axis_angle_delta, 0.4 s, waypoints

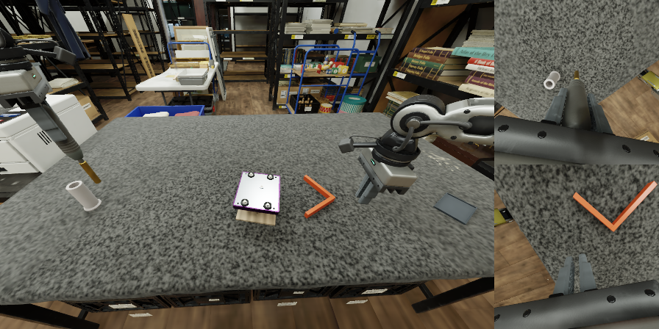R 388 -299 141, -1 0 -100, 99 -16 -1, 9. L 466 400 290, 0 0 -100, -81 -58 0, 32. Base. Camera 125 -2 468, 77 -2 -64, -3 -100 0

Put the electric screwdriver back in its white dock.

right position: 0.0 0.0 0.1; gripper: 1.0
left position: 2.1 11.4 -1.6; rotation: 0.90 -0.42 0.08 0.4; gripper: 0.0
base: 0.0 0.0 0.0
